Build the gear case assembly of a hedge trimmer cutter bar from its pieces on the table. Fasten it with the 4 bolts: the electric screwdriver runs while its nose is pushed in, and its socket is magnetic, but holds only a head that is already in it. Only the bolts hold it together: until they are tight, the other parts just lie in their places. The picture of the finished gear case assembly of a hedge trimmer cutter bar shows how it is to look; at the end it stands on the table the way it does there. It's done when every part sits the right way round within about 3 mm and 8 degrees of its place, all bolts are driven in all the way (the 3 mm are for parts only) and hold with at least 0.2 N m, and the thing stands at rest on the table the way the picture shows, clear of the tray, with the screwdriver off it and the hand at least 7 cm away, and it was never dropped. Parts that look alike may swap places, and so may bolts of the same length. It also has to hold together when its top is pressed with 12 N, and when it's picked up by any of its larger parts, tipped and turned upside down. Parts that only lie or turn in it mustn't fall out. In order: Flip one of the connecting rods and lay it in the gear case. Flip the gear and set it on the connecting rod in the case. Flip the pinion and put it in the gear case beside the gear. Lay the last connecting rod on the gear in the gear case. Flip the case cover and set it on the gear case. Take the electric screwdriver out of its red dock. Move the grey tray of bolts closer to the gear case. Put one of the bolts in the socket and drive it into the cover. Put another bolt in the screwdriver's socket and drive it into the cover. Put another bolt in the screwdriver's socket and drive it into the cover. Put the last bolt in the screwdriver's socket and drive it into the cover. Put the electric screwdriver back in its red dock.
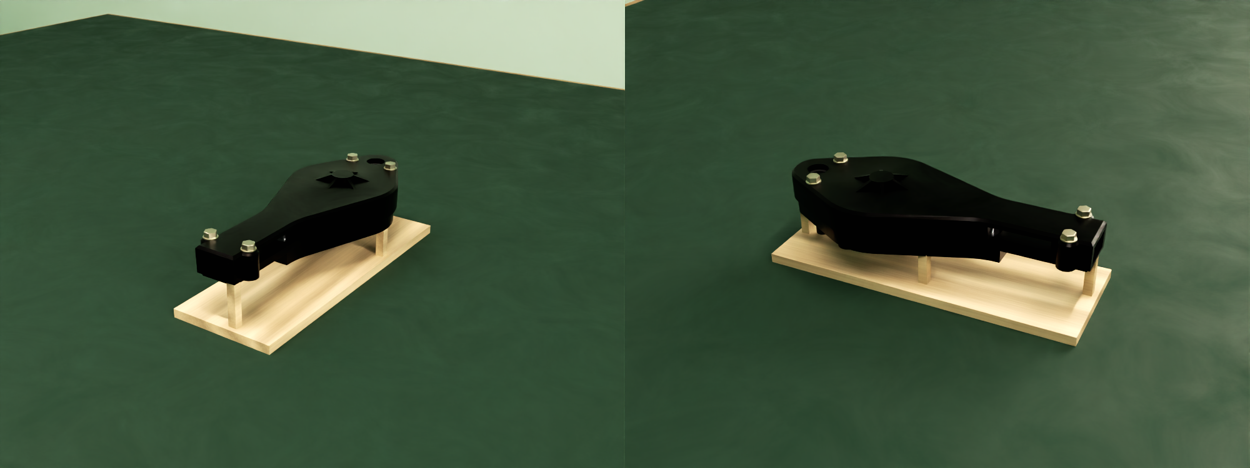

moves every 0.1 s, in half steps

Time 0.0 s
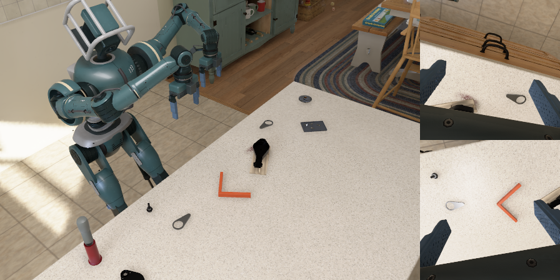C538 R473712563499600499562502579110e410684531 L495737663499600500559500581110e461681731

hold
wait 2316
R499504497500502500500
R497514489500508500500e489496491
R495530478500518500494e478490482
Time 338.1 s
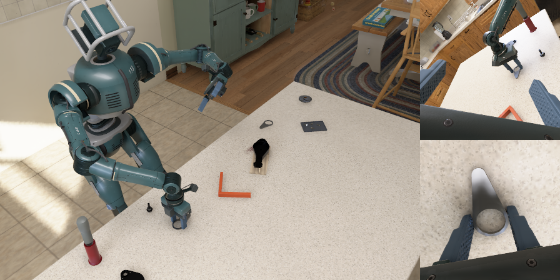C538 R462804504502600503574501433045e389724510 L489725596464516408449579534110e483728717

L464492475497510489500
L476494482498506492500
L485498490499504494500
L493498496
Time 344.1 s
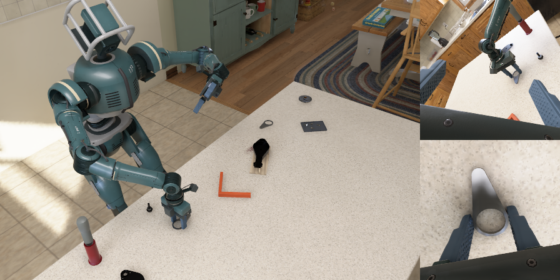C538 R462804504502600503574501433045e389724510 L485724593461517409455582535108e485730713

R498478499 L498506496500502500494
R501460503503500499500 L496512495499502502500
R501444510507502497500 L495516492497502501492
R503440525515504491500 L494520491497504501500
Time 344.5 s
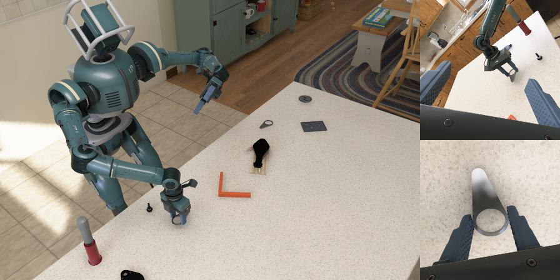C538 R462798504502600505574502433045e387720509 L484726592460517410455582535098e485731712

R505446541526508485500 L491524487496506502492
R509460550531510484500 L490528486496506502500
R510468551532510483500 L491530485494506501492
R507474552532510483500 L492530486497506501500
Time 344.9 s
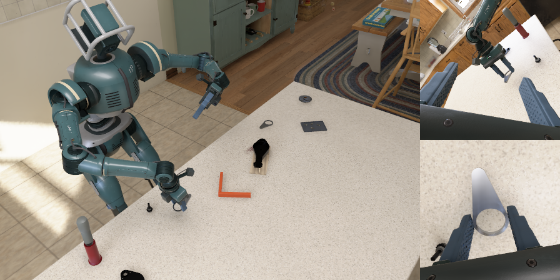C538 R463787514514596524570507429045e381720506 L482732589456513411456583534078e485736709

R506472551533510481500 L491528487497506501493
R506470551533510481500 L491528487497504501500
R506468551532508483500 L491530487496504502492e499520487
R507468552532508483500 L491528487494506501500
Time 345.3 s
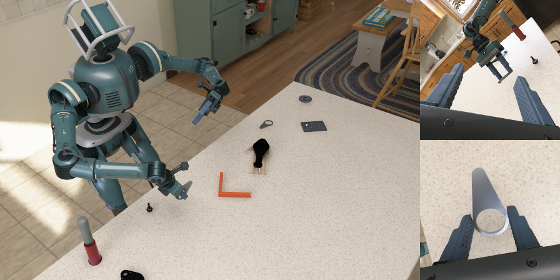C538 R465782524527587542567514427045e373723504 L481737586453511412456583534067e485741705

R509468550534508484500 L493526489494506501492
R507468549534508484500 L491528487496506502500
R505468548534508484500 L490528486497506501492
R505468548534508484500 L490528486497506501500
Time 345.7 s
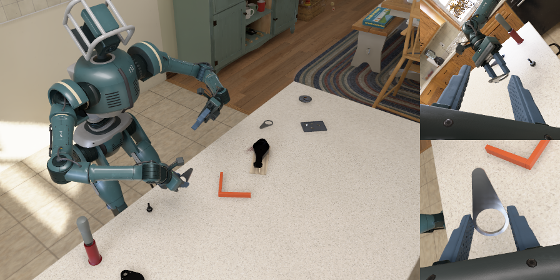C538 R466775535540571558565523428045e368728504 L479743584449507414457584533050e484746702

R507468549536506485500 L491528487497504501492
R507468549535506486500 L491528487496504502500
R505466548535504486500 L491526487494506501492
R503466547536504485500 L491526485494506501500
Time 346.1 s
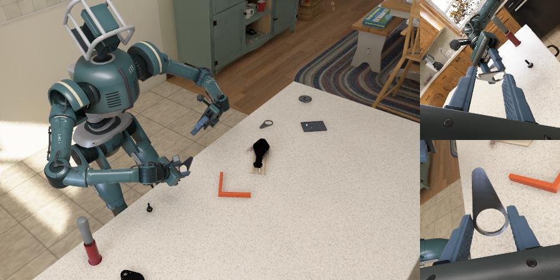C538 R468768546550547573565535432045e364734505 L477749581446504416457585532031e483752698

R503466547536504485500 L487528483497506501493
R503466547535506486500e489530510 L486528482497506501500
R505464545535504486500 L486526482497504501495
R503466544535504486500 L486526482497504501500
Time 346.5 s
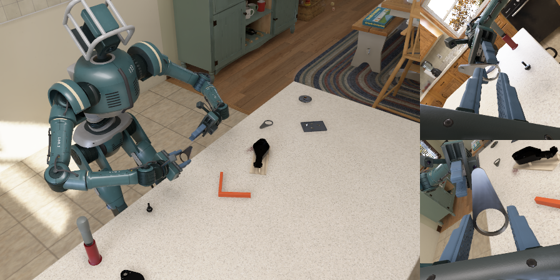C538 R469760556557522579567544440045e362741507 L474755577442502418458585531018e482756693

R500468545535504486500 L485522479497504501500
R501474536528504489500 L485516479
R500480526521502492500 L484508480499502502500
R500488514510500495500 L486502482
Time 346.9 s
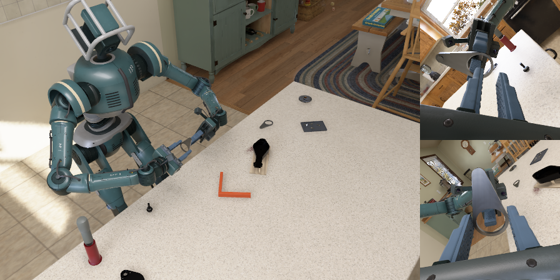C538 R469755564559501580569551448045e360749511 L471759573440500420458585531018e481760688

R498494506504500498500 L487500483500500500503
L489500484
L493500489500500500496
L497502493
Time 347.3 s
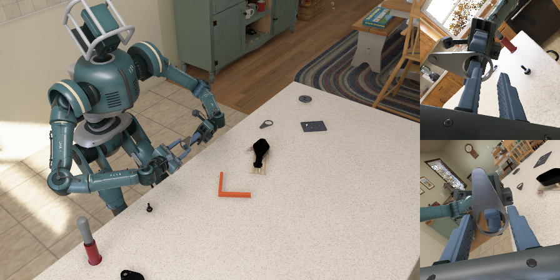C538 R469754565559499580569551449045e360750511 L469759570440500420458585531021e481761686

hold
hold
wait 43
L498500499
L494498494e504496498
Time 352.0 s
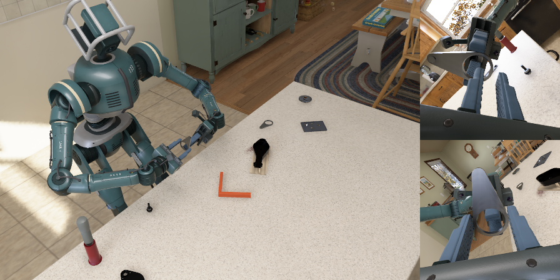C538 R469754565559500580569551449045e360749511 L468759569440500420458585531017e481761685

L488498490
L486498484
L486498484
L493498489
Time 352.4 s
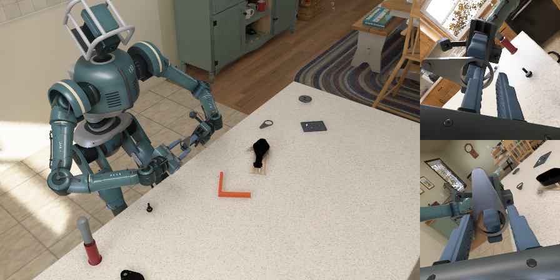C538 R469754565559500580569551449045e360749511 L466759566440500420458585531017e481761683

L498500496
hold
L500500500500500500483
L500500500
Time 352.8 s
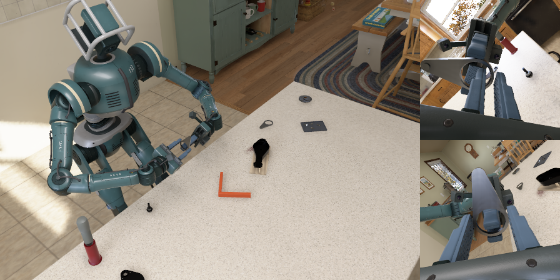C538 R469754565559500580569551449045e360749511 L465759566440500420458585531008e481761683

hold
hold
hold
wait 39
R500502500500500500515
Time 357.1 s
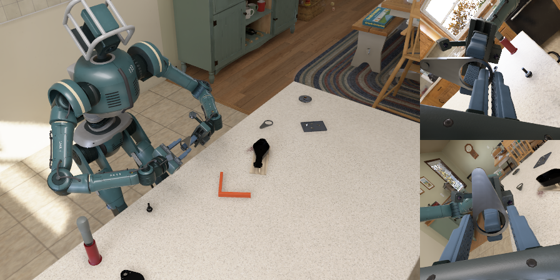C538 R469754565560499580570550449045e360750511 L465759566440500420458585531006e481761683

R500502500500500500512
hold
hold
R498498496 L502502504
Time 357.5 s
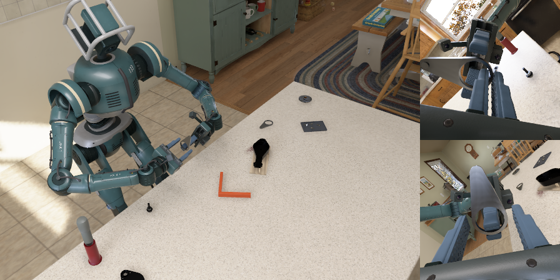C538 R469754565560499580570550449057e360750511 L466758566440500420458585531006e481761683

R490498489 L510502514
R480500476 L525504525502500497500
R468500461499500502500 L542508534511500490500
R460502451494500506500 L559514537520500484500
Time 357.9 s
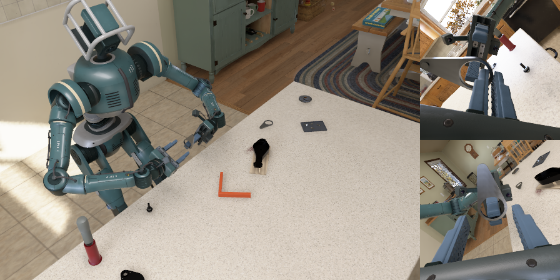C538 R466754561560500580569550449057e356748510 L469759569440502420459586532006e482758686

R450508452486500510500 L566520534526500478500
R448514458478500517500 L565522532529500476500
R452516467473500521500 L566522530530502474500
R458518473472498522500 L569522529530502474500
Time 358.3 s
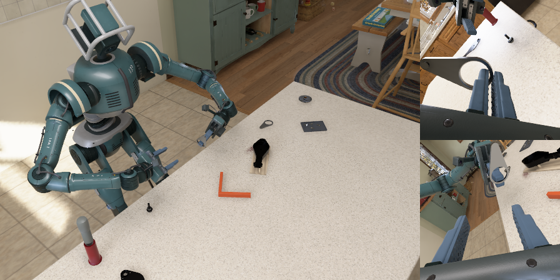C538 R455757551559518579564550441057e346739506 L484764577443529424475583551006e488748689

R459520474469498523500 L571524530530500474500
R458520476469500523500 L571524530532500475500
R456520477469500523500 L569524529529500476500e522458488
R454520476469500523500 L569524529529502476500
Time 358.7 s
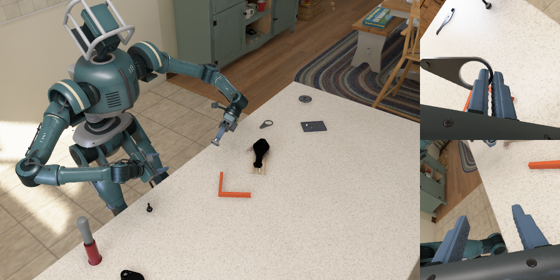C538 R446761546554543572556546431057e340729504 L499768583450555433489573568006e493740687

R455520474469500523500 L570524532530502474500
R455520474469500523500 L570520535532500475500
R453520473471500524500 L569518536530500474500
R453520473470500526500 L568516535529502476500
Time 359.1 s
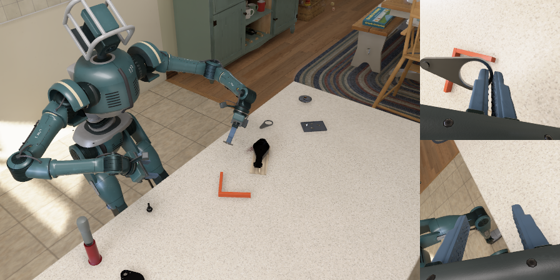C538 R436765540545566560548538421057e336723504 L514773591461576448501557582006e496733684

R455518474468500525500 L567516533529502476500
R457518475469498523500 L568516531531502477500
R455516474469498523500 L570518535532502475500
R453516470469500523500 L572518536532502475500
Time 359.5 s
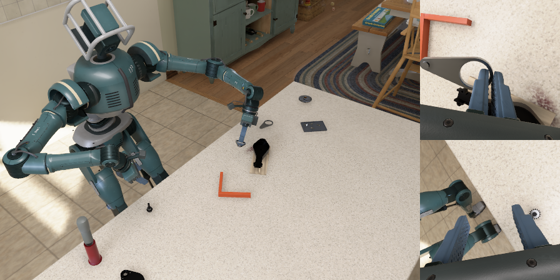C538 R428769535533583545544529415057e334719504 L526776596473589465510539591006e499728677

R453516470469500523500 L572518536530502474500
R453516470471500524500e498484499 L569518536530502474500
R453516470471500524500 L569520536529502476500
R453514470469500523500 L565526532527502479500
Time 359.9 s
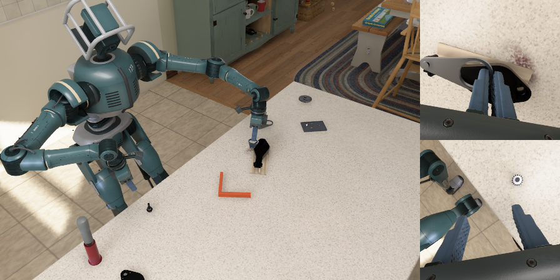C538 R417772528518595526539517410057e333716504 L541780604489598486516515597006e500724670

R453514473469500523500 L550534522520502484500
R458510476473500521500 L530538512512500489500
R470506481480500516500 L513538506506500494500
R480504487486500510500 L504528500
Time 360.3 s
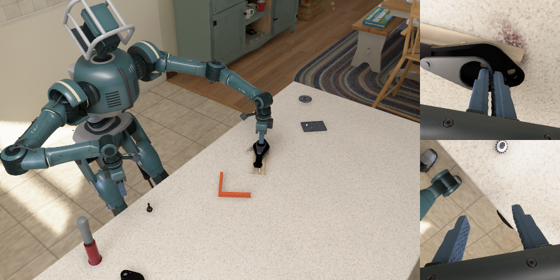C538 R408774523504600506538504407057e333716504 L550786608499600499518501598006e499725664

L500516500
hold
hold
R500500500
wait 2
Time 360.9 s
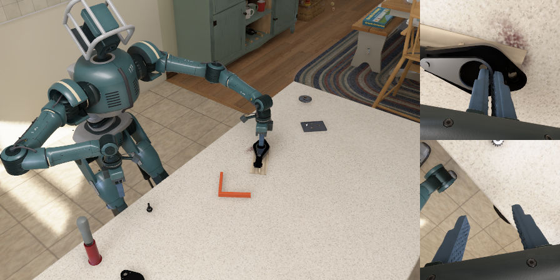C538 R406774521500600502538501407057e333716504 L550789608499600499518501598006e499726663

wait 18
L500502500
L501506498
L501512498
L500518500
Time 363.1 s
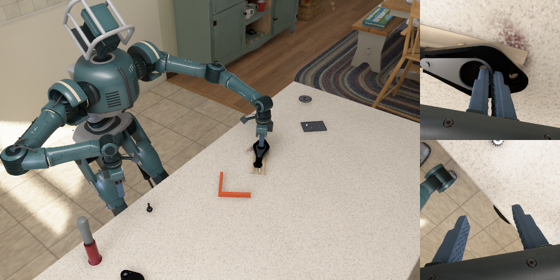C538 R406774521500600502538501407057e333716504 L550791608499600500518501598006e499727663

L498518499
L499516497
L501510498
L500506500
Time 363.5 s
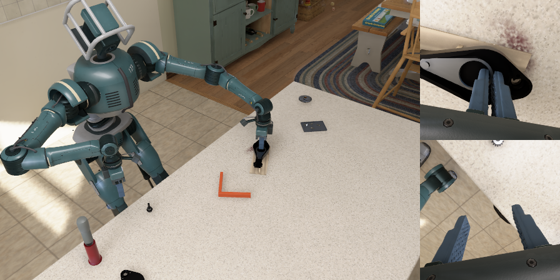C538 R406774521500600502538501407057e333716504 L550794608499600500518501598006e498728662

hold
hold
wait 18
L499500502
hold
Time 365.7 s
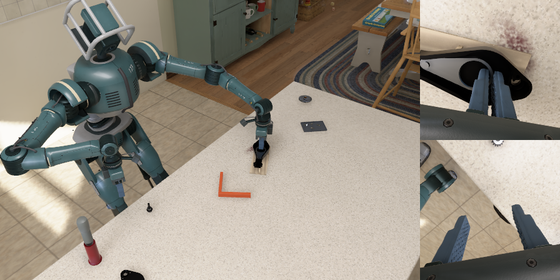C538 R406774521500600502538501407057e333716504 L550794608499600499518501598006e498728662

hold
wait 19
L502502501
hold
L500502500
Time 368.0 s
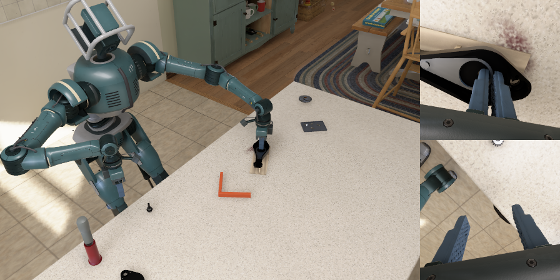C538 R406774521500600502538501407057e333716504 L550795608499600499518501598006e498728662

hold
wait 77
L500500500500500500515
L500500500500500500508
hold
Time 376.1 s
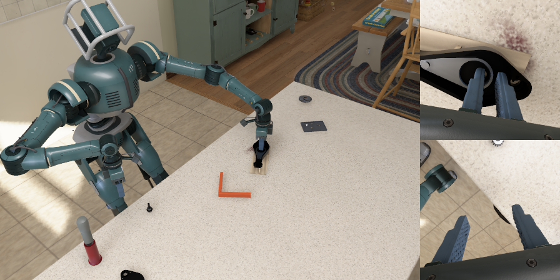C538 R406774521500600502538501407057e333716504 L550795608499600499518501598020e498728662

hold
L500498500
L500486500
L500468500
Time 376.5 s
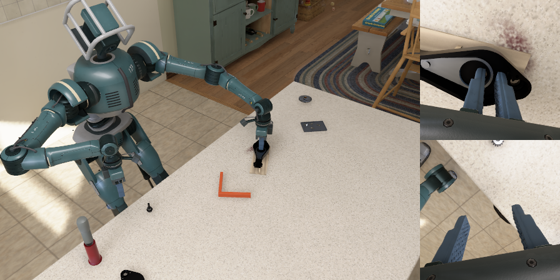C538 R406774521500600502538501407057e333716504 L550794608499600499518501598014e499728663

L499450502
L499440502
L499446502
L500464500
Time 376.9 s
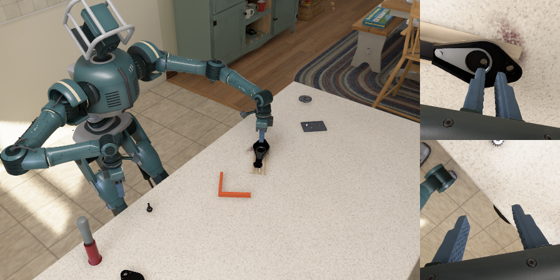C538 R406774521500600502538501407057e333716504 L550783609500600499518501598014e500723665

L500484500
hold
L500498500
hold
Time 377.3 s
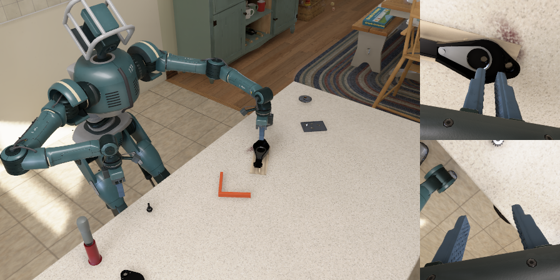C538 R406774521500600502538501407057e333716504 L550780609499600499518501598014e500722665

L500500500
hold
B500501500
B500504500
B501509501
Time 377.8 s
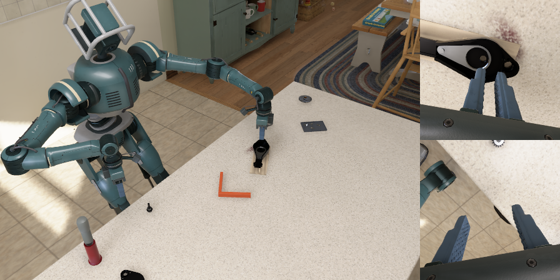C538 R407774522501600502538501407057e334716504 L550780609500600499518501598014e500722666

B501515502
B502520502
B502524502
B502528502
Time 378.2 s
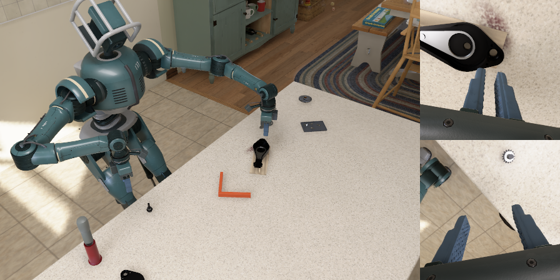C538 R412774528501600502538501408057e339716510 L555780616499600499517501598014e505722672

B502531503
B503534503
B503536503
B503538503
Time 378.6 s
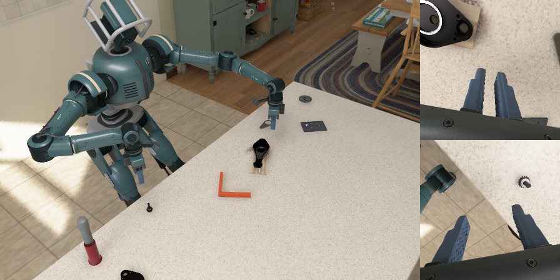C538 R424774540500600502539501408057e350716520 L566781629499600499517501599014e514722683

B503539504
B503539504
B503537504
B502535503
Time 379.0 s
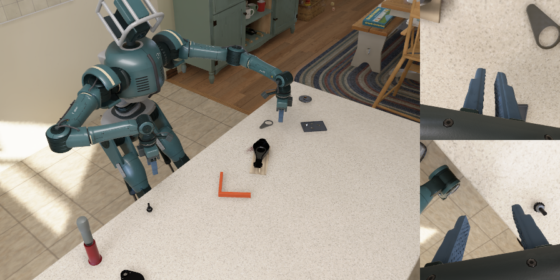C538 R434774551500600502540501408057e362716531 L576781642499600499516501599014e524722697

B502534503
B502531502
B503528502
B502523502
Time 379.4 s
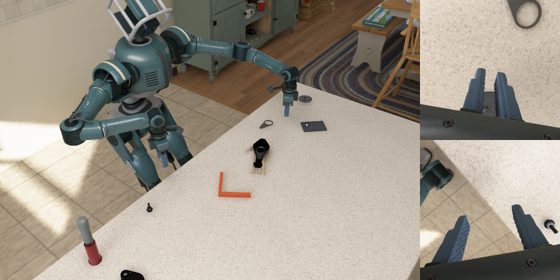C538 R444774562500600501541501409057e371716541 L585780654499600499515501599014e532722708

B501519502
B501514502
B501509501
hold
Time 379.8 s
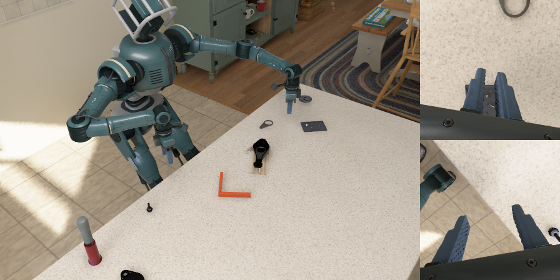C538 R448774567500600501541501409057e376716546 L588781659499600499514501599014e536722713

B500503500
B501506501
B501513501
B502518502
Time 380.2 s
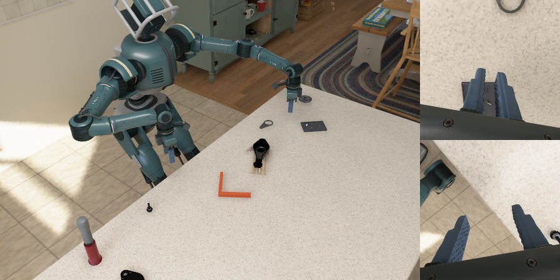C538 R450774568500600502541501409057e377716548 L590780661500600499514501599014e538722716

B503523502
B503527502
B503531502
B504534503
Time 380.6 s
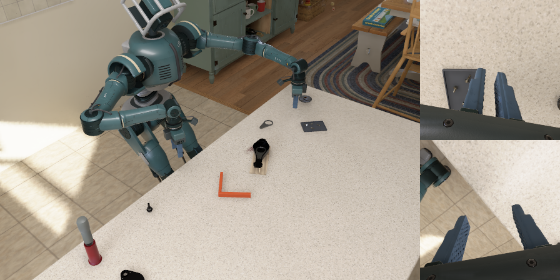C538 R459774578500600502542501409057e385716556 L598780672500600499513501599014e545722725

B504535503
B504537503
B504538504
B505539504
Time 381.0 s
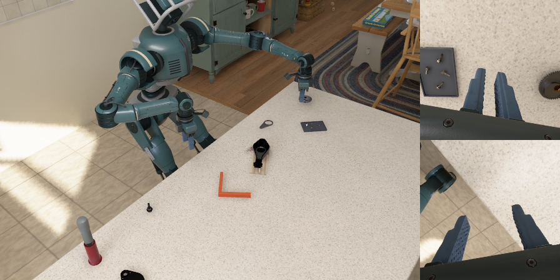C538 R469774589500600502543501410057e397716567 L607780684500600499513501599014e554722737

B505538504
B504537503
B503535503
B503532502
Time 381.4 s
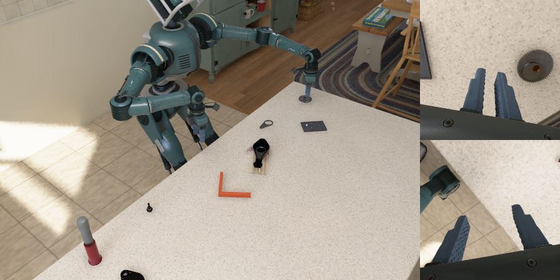C538 R481774602500600502544501410057e408716579 L619780699499600499512501599014e564722750

B504529502
B503525502
B502521502
B502515502
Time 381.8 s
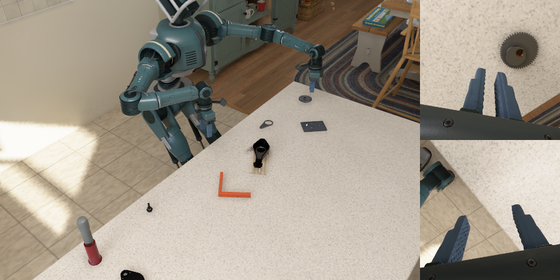C538 R488774610500600501544501410057e416716587 L625781708499600499511501599014e571722760

B501510501
hold
hold
hold
